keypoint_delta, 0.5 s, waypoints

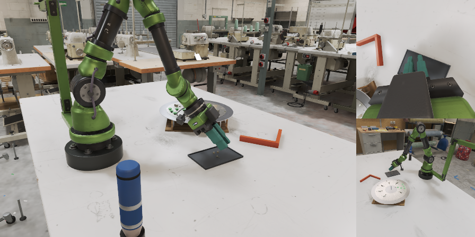R 141 348 712, 63 75 -17, -45 17 -88, 13. Camera 401, 0 35 94, 100 -1 0

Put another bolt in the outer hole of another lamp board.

R479524533510472437504461440
